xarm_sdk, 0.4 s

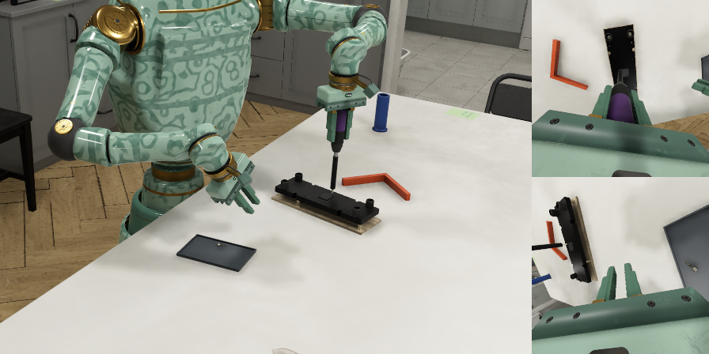R 489 -135 77, 10 58 -81, 20 -81 -56, 16. L 519 104 200, 0 0 -100, -21 -98 0, 30. Base. Camera 1615 -1150 851, -66 62 -42, 67 74 5
right.set_servo_cartesian([489.0, -135.3, 77.4, -145.5, -11.3, 6.4])
right.set_gripper_position(122)
left.set_servo_cartesian([519.4, 104.2, 200.3, 179.9, 0.0, -12.1])
left.set_gripper_position(235)
base.move(0.0, 0.0, 0.0)

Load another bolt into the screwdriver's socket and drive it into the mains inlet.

right.set_servo_cartesian([492.5, -193.5, 70.7, -166.9, -20.5, 38.3])
left.set_servo_cartesian([518.9, 104.3, 200.9, 179.9, -0.1, -12.1])
left.set_gripper_position(2)
